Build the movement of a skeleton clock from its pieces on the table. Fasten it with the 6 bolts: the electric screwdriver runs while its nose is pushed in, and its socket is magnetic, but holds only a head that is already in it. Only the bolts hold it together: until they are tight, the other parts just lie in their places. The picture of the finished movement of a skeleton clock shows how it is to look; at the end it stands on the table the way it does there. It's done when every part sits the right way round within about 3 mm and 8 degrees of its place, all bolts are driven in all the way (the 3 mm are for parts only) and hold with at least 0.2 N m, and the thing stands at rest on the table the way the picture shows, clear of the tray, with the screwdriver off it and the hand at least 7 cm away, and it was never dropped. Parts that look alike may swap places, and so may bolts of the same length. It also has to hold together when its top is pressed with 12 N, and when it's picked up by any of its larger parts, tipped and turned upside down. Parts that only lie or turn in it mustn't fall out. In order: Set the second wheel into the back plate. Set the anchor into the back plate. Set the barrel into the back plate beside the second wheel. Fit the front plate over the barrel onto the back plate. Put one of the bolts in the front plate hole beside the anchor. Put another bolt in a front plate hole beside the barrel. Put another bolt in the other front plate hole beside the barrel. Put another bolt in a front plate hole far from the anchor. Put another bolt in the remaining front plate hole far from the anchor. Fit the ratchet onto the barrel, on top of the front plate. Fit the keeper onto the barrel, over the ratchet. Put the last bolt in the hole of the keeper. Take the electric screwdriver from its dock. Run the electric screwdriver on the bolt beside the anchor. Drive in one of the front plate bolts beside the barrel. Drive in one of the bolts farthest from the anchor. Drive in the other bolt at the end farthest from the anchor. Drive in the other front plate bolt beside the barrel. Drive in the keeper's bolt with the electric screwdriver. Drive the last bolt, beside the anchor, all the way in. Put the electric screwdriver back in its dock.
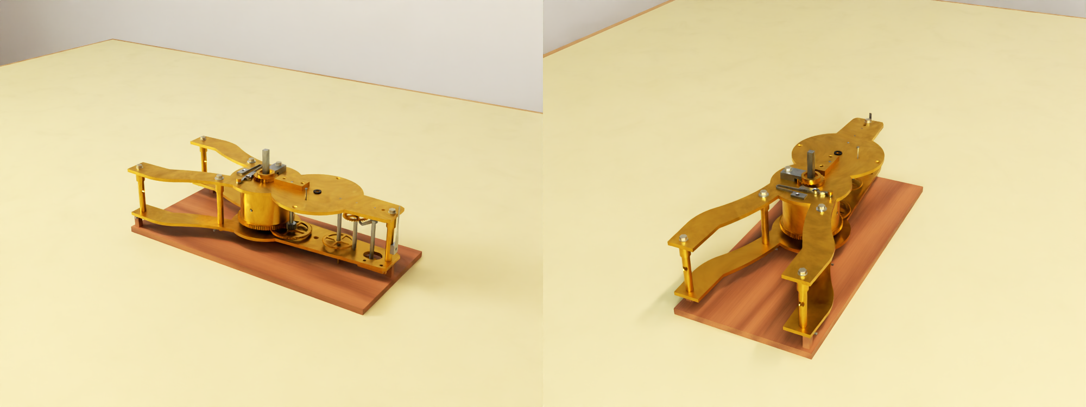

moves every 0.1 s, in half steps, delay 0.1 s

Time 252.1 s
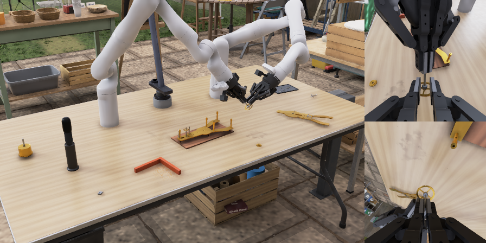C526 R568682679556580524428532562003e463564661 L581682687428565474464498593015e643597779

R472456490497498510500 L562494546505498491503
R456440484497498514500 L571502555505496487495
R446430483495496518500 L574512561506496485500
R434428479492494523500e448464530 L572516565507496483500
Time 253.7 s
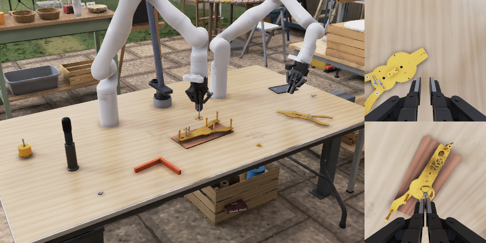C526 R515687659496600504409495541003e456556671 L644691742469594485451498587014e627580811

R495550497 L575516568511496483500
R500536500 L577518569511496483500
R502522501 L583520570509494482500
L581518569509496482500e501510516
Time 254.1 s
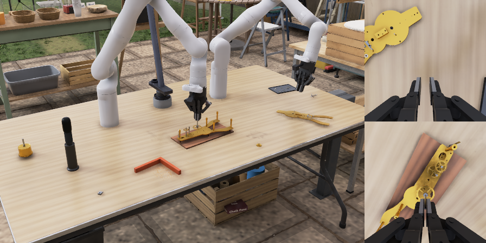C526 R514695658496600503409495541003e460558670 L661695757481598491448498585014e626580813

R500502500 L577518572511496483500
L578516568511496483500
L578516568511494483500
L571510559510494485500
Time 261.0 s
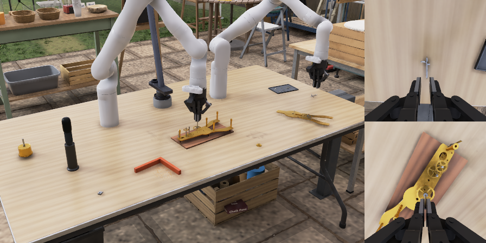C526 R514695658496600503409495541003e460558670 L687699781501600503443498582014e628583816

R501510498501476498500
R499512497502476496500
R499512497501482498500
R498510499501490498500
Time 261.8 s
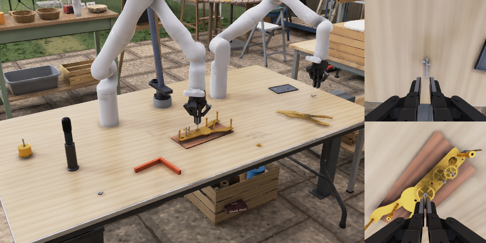C526 R515699658498600503403498523003e460560666 L687699781501600503443498582014e628583816

R502504501
hold
R500502500
R500502500
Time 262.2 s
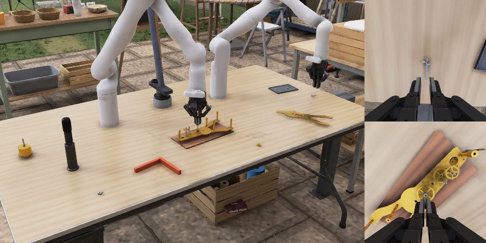C526 R515700658498600503403498523003e461560666 L687699781501600503443498582014e628583816

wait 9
R500502500
hold
hold
R500504500
hold
hold
hold
hold
hold
hold
R500502500
R498500499
hold
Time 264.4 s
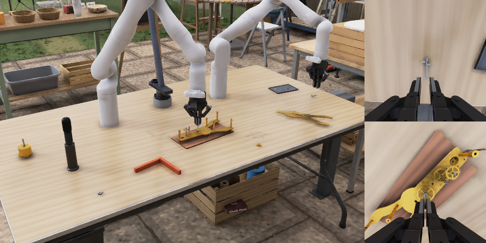C526 R515700658498600503403498523003e461560666 L687699781501600503443498582014e628583816

R500500500499500502514
R500500500499500502506
hold
hold
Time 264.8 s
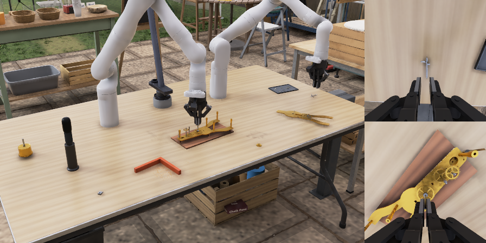C526 R515700658498600503403497523013e461560666 L687699781501600503443498582014e628583816

hold
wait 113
R500498500 L500502500
R500492500 L500508500
R502482501 L499516502
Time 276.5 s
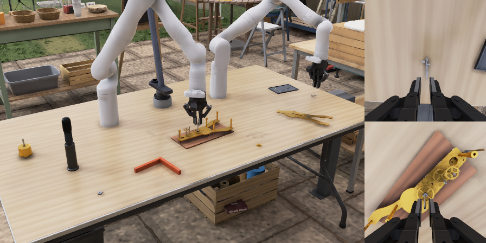C526 R515700658498600503403497523012e461560666 L687699781501600503443498582014e628583816

R501470498 L499528502
R499460497 L499534502
R498456499 L496538503
R501460503 L501532503501502498500
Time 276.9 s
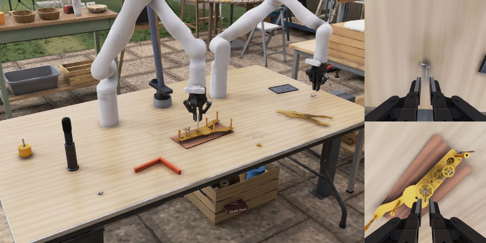C526 R515694658498600503403497523012e457558667 L687704781500600503443498582014e629586817

R500474500 L501526503e508516506
R500484500 L500520500
L498514504
L499510502
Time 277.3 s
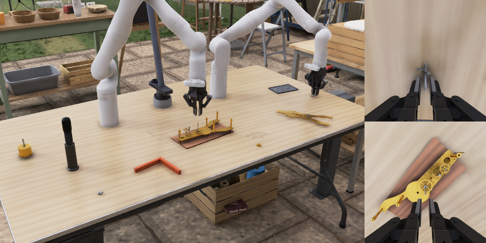C526 R515687658498600503403497523012e454555669 L687711782501600503444498583014e632589817

L500508500
hold
hold
L500502500500500500486
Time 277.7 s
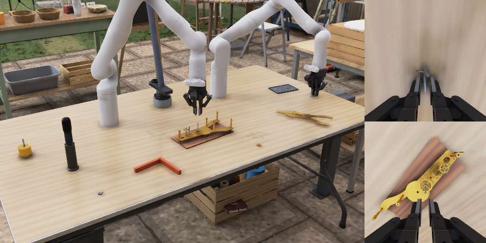C526 R515687658498600503403497523012e454556668 L687712782501600503444498583014e632590817

L500502500
hold
hold
hold
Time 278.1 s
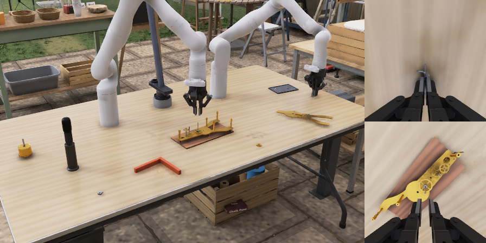C526 R515687658498600503403497523012e454556668 L687712782501600503444498583002e632590817

hold
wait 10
R504494505502504501500 L500498500
R511488513505510503500 L500492500
R525476522512520504500 L496482495
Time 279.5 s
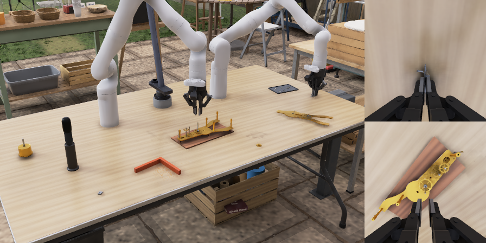C526 R516687659497600504403496525012e454556669 L687712782501600503444498583002e632590817

R534470529519530507500 L490472493499500502500
R549458537524542506500 L472470481497498505500
R556454545529548506500 L451472468494496508500
R561454548529552504500 L432476453492496511500
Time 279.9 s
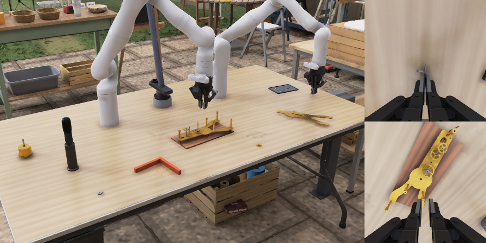C526 R523679666497598519413488547012e458558666 L683706779499600501443498582002e629585817

R560462549532554503500 L419480451490496515500
R561474552532556499500 L412482445489496517500
R559484551532556494500 L409482441488496514500
R559490551530556491500 L411482442488496514500
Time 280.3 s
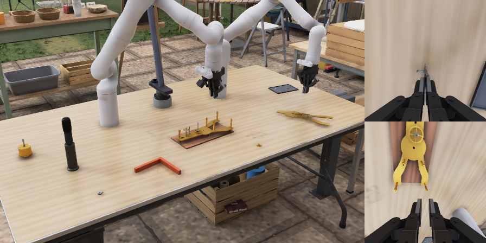C526 R535673678507592540437473573012e460561664 L666702768489599494441498580002e624580817

R560492549529558488500e486492502 L412482447489496517500e487492511
R556500548526554489500 L414484448489496517500
R554510539522548489500 L415486447487496516500
R542522531514536490500 L415484442487496516500
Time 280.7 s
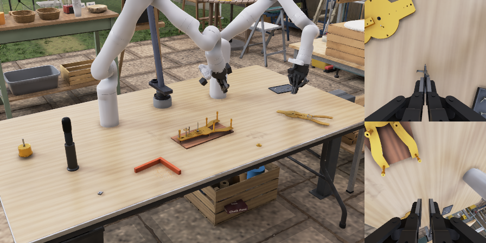C526 R547672689531581549467461586012e459560664 L647699757479597486439498579002e622577818

R531524523509524491500 L412484443487496516500
R518520516505514494500 L411484442488494514500
R510514507 L412486443486494513500
R505508503 L412488443486496513500
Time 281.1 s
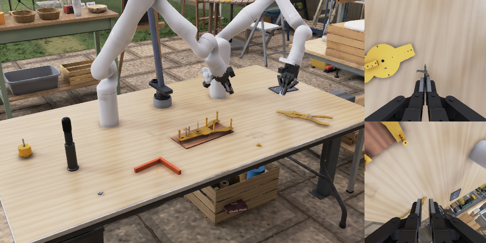C526 R553676694542577549479456587012e460561663 L630696746470593478436497577002e621576818

L413486446487496516500
L409484446487496516500
L407484445486496513500
L406484442486496513500
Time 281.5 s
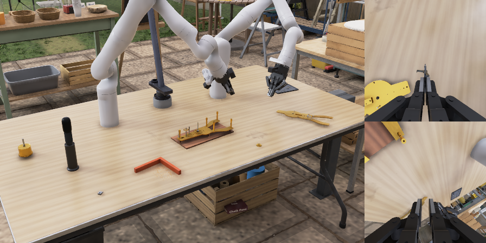C526 R554677695543576548479456587012e461562663 L612693734462587470434497575002e621576817

L411482442485494515500
L412482440485494515500
L414484439486494513500
L414484439486496513500
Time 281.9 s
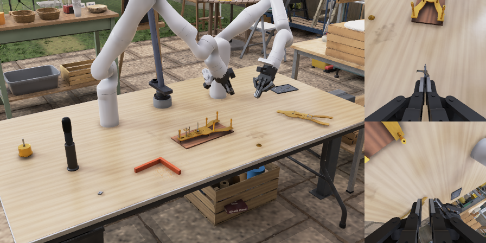C526 R554677695543576548479456587012e461562663 L592690722455580461432497573002e624578815

L414482444485496512500
L419484448485496512500
L428488456487494511500
L448490466491496509500
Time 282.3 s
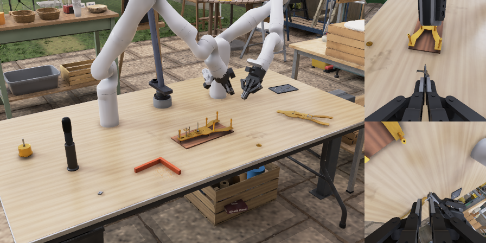C526 R554677695543576548479457588012e461562663 L574687710449572452430498571002e630583808

L467492476493498505500
L485496485
L496498495
hold
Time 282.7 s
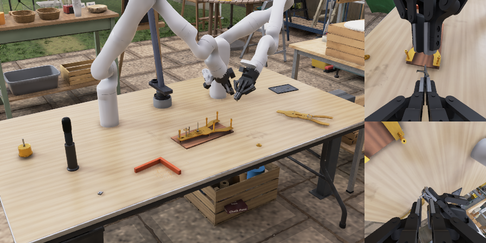C526 R554677695543576548479457588012e461562663 L566686705447567448429498570002e634587803

hold
hold
hold
hold
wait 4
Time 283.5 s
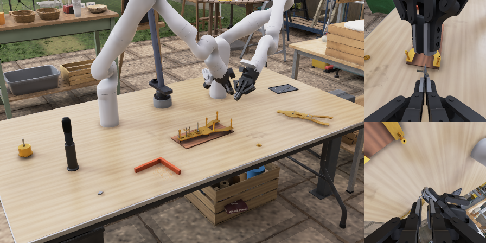C526 R554677695543576548479457588012e461562663 L566686705447567448429498570002e634587803

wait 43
R504502502501502503500
R505506503503504504500
R510512507503506504500
R511516508503506504500
R511516510501504503500
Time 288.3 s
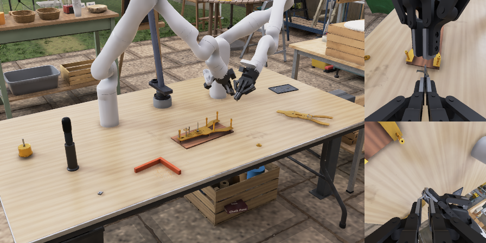C526 R555679696543577548483455587012e464563663 L566686705447567448429498570002e634587803

R508516506
R505512507
R504508505
hold
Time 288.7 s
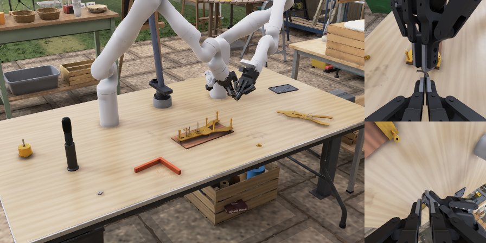C526 R557682697542577548484454588012e466564664 L566686705447567448429498570002e634587803

hold
hold
R498500499500500500488
hold
R500500500
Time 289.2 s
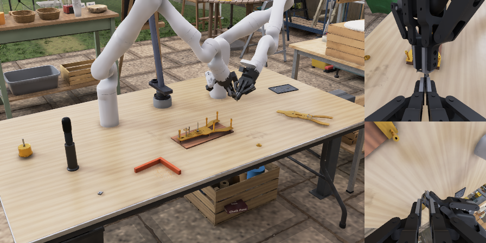C526 R557682697542577548484454588003e466565664 L566686705447567448429498570002e634587803

hold
hold
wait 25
L498500499500500500514
L498500499500500500505
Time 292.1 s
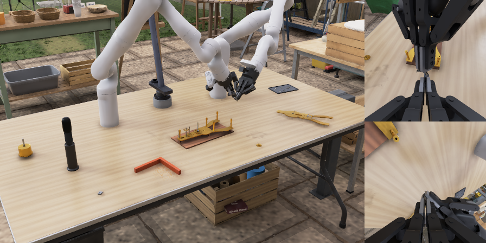C526 R557682697542577548484454588002e466565664 L566686705447567448428498570002e634587803

hold
hold
hold
hold
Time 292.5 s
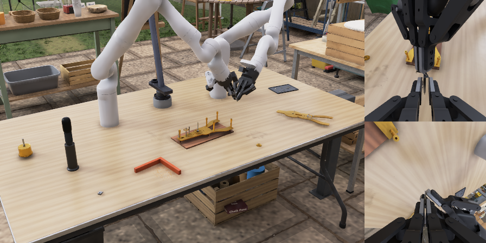C526 R557682697543577548484454588002e466565664 L566686705447567448429498570011e634587803

L504498502
L506492505
L517486511501502498500
R499498497 L529482518504506497500
R494494495499498502500 L543488520505512494540
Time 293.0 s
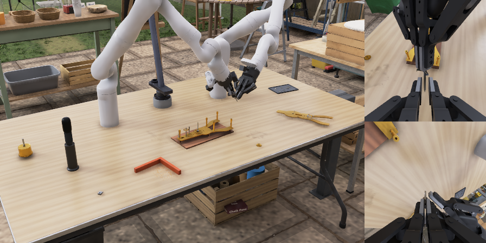C526 R557682697543577548484454588002e466565664 L568684707447568449429498571011e631584808

R484488487496494503500 L556496518507520490540
R476482481494492503500 L567504515509528487540e485472472
R464476470490488506500 L577512513513536480540e481456436
R451472461487484511500 L582518511515542476540e485458413
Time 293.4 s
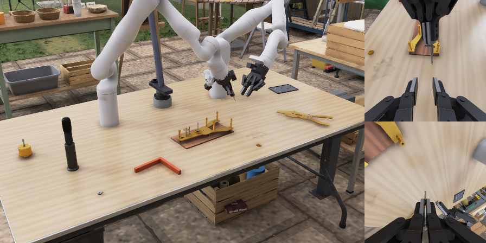C526 R553680694539579547481457588002e462561665 L581683710446574461441500581047e628578804

R436468449485480512500 L592522510515546472533
R425470441482478513500 L601524510512550468500
R420474433479476514500 L609524512511552465500
R419482435478476516500 L611526513508552463500
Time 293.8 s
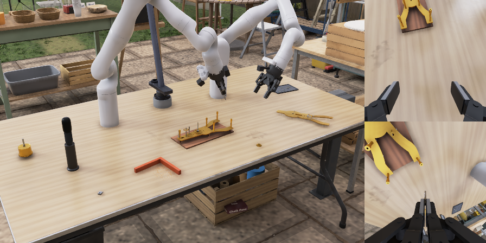C526 R539673682526587541471466590002e454556668 L601686712454587485472502596085e628576789

R417492434476476515500 L612528511503550463500
R416500436477476513500 L608528509501550464500
R414510435477478513500 L609526507497550462500
R415518433476478512500 L609524503494550463500
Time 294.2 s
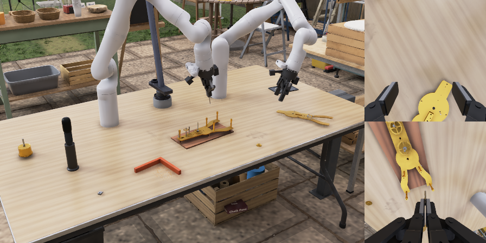C526 R521671668512595530458478588002e448552670 L624691713475597499509504600085e630578783

R417526434474478511500 L605520503491548466500
R421534436475480509500 L593518503490542472500
R429542442478484507500e492494511 L570512505491532479500
R440548451481486506500 L544510503492522485500
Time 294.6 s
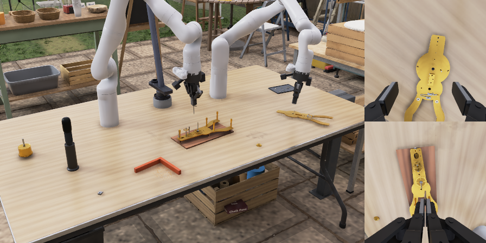C526 R504677653502599514447489584002e444550672 L645695714495600497541505591085e632580785

R456552463484488505500 L521506499
R471558474489492503500 L509502500498504495500
R486556488
R495548497
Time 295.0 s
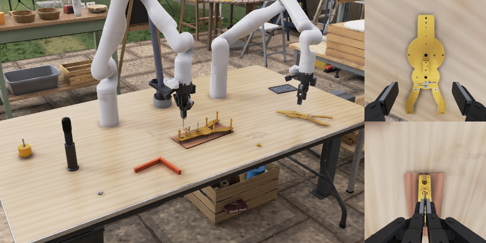C526 R496688646498600505441495580002e448552670 L649696714500600494549505587085e631580786

R499534502
R499524502
R500512500
hold
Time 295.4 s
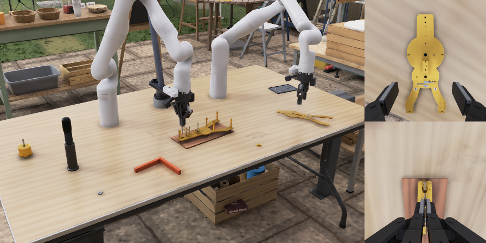C526 R496695646498600505441495581002e451554668 L649696714501600494548505587085e631580786

hold
hold
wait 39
R502506501
R502510501501500498500
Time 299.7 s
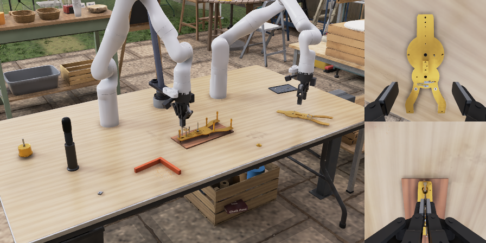C526 R496695646498600505441495581002e451554668 L649696714501600494548505587085e631580786

R502516501
R501514498501500498500
R500512500
R500506500
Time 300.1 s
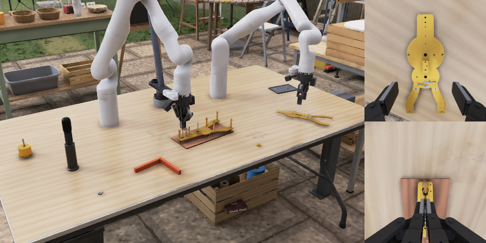C526 R496698646499600505441495580002e452555667 L649696714501600494548505587085e631580786

R502504501
hold
hold
R501502498
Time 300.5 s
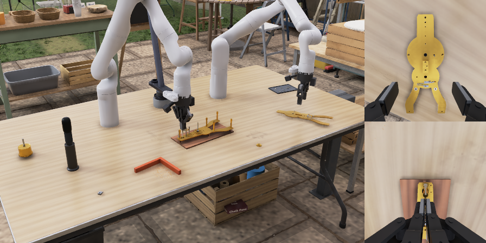C526 R496699646499600505441495580002e453556666 L649696714501600494548505587085e631580786

hold
R500502500
R500502500
hold
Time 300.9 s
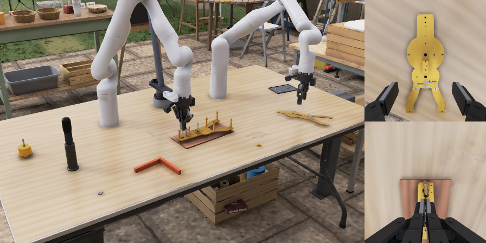C526 R496699646499600505441495580002e453556666 L649696714501600494548505587085e631580786

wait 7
R499502502
hold
R499502502
hold
